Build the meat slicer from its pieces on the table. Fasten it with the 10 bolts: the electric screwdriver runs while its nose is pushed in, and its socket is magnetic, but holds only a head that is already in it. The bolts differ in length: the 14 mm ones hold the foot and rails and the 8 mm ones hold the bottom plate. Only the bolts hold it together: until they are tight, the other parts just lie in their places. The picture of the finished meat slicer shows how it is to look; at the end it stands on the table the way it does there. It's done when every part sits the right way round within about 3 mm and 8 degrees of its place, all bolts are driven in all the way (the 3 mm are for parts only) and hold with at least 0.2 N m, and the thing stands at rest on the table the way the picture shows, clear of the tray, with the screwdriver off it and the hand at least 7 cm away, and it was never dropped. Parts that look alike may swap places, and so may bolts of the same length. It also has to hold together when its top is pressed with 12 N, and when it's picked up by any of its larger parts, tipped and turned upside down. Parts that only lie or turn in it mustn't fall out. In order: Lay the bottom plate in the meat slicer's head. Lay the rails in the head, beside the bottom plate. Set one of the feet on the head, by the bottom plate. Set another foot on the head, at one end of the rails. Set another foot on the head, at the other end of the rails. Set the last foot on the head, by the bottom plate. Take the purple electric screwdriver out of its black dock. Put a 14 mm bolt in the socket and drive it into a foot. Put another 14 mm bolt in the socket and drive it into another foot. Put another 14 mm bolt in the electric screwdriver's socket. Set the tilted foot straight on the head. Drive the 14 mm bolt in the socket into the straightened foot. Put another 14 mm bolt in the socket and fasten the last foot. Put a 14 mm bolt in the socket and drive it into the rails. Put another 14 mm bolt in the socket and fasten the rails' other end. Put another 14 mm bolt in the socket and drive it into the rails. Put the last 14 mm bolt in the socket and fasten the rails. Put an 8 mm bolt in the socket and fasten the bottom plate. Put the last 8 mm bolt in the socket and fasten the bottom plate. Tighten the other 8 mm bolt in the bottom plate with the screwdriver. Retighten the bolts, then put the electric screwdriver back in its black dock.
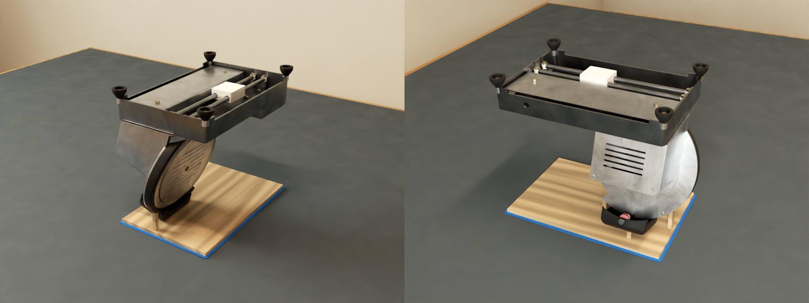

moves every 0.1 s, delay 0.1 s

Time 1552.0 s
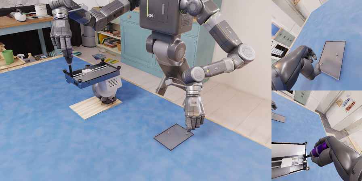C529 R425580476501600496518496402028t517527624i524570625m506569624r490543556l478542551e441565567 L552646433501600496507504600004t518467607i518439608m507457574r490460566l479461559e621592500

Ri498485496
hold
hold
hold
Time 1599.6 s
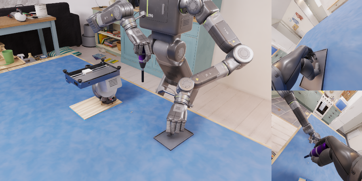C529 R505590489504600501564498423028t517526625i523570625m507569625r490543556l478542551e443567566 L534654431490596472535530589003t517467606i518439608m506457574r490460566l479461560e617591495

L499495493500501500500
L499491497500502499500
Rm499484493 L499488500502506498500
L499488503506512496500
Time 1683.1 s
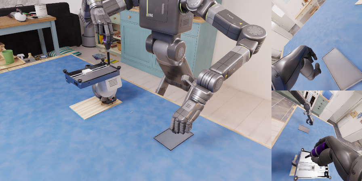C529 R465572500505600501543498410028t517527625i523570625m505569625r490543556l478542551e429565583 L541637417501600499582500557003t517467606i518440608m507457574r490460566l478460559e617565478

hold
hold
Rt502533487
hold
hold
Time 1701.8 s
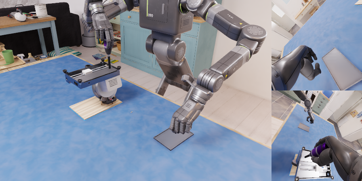C529 R465578500503600501542499409028t517527625i523570625m506569625r490543556l478542551e431570583 L541637417500600499582500557003t517467606i518440608m507457574r490460566l478460559e617565478

Ri499485496
hold
hold
hold
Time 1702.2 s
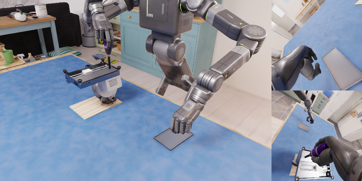C529 R465578500503600501542499409028t517527625i524570625m506569625r490543556l478542551e431570583 L541637417500600499582500557003t517467606i518440608m507457574r490460566l478460559e617565478

hold
hold
hold
hold
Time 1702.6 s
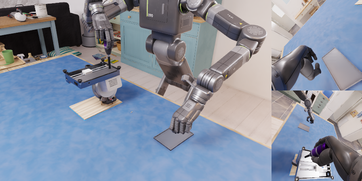C529 R465578500503600501542499409028t517527625i524570625m506569625r490543556l478542551e431570583 L541637417500600499582500557003t517467606i518440608m507457574r490460566l478460559e617565478

hold
hold
hold
hold
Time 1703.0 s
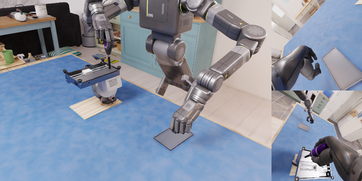C529 R465578500503600501542499409028t517527625i524570625m506569625r490543556l478542551e431571583 L541637417500600499582500557003t517467606i518440608m507457574r490460566l478460559e617565478

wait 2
R500499502
R500497502
R500494502
R500490501
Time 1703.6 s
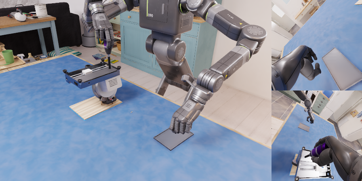C529 R465577500503600501542500409028t517527625i524570625m506569625r490543556l478542551e431570583 L541637417500600499582500557003t517467606i518440608m507457574r490460566l478460559e617565478

R500483501
R500479501
R500481502
R500486502t501532487
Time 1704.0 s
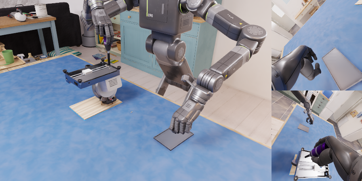C529 R465572500503600501542500409028t517527625i524570625m506569625r490543556l478542551e431568582 L541637417500600499582500557003t517467606i518440608m507457574r490460566l478460559e617565478

R500492502
hold
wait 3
Rt503532488
hold
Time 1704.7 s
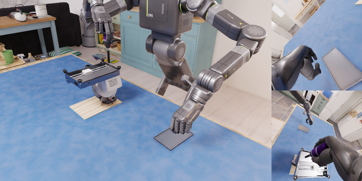C529 R465570500503600501542500409028t516527624i524570625m506569625r490543556l478542551e430566581 L541637417501600499582500557003t517467606i518440608m507457574r490460566l478460559e617565478

Rm500483492
hold
hold
hold
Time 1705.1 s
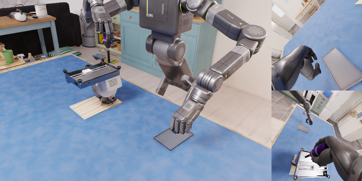C529 R465570500503600501542500409028t516527625i524570625m506569625r490543556l478542551e430566581 L541637417501600499582500557003t517467606i518440608m507457574r490460566l478460559e617565478

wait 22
Rt503533487
hold
hold
hold
hold
hold
hold
hold
hold
hold
hold
hold
hold
hold
hold
hold
hold
hold
hold
hold
hold
hold
Rt504532487
hold
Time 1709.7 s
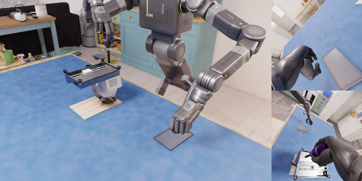C529 R465570500503600501542500409028t517527625i524570625m506569625r490543556l478542551e430566581 L541637417501600499582500557003t517467606i518440608m507457574r490460566l478460559e617565478

hold
Ri497484496
Rt501532488
hold
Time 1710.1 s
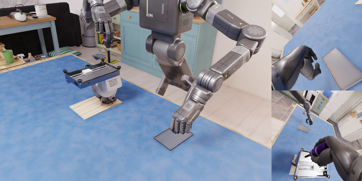C529 R465570500503600501542500409028t518527625i524570625m506569625r490543556l478542551e430566581 L541637417501600499582500557003t517467606i518440608m507457574r490460566l478460559e617565478

hold
hold
Rt501532487
hold
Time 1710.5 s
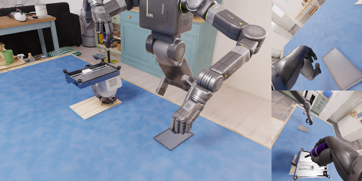C529 R465570500503600501542500409028t518527625i523570625m506569625r490543556l478542551e430566581 L541637417501600499582500557003t517467606i518440608m507457574r490460566l478460559e617565478

hold
hold
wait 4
Rt501532488
hold
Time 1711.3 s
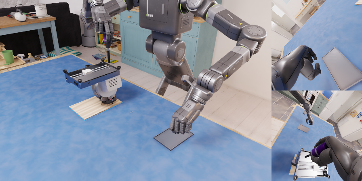C529 R465570500503600501542500409028t517527625i523570625m506569625r490543556l478542551e430566581 L541637417501600499582500557003t517467606i518440608m507457574r490460566l478460559e617565478

hold
hold
hold
hold
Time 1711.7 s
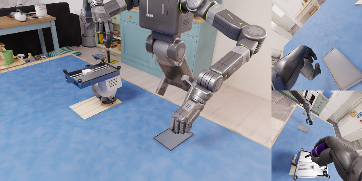C529 R465570500503600501542500409028t517527625i523570625m506569625r490543556l478542551e430566581 L541637417501600499582500557003t517467606i518440608m507457574r490460566l478460559e617565478

hold
hold
hold
Ri499485496
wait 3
Rm500483493
hold
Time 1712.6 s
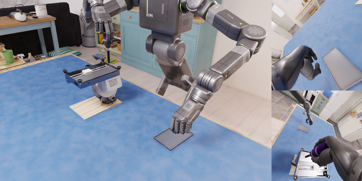C529 R465570500503600501542500409028t517527625i524570625m506569625r490543556l478542551e430566581 L541637417501600499582500557003t517467606i518440608m507457574r490460566l478460559e617565478

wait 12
Rt503533487
hold
hold
hold
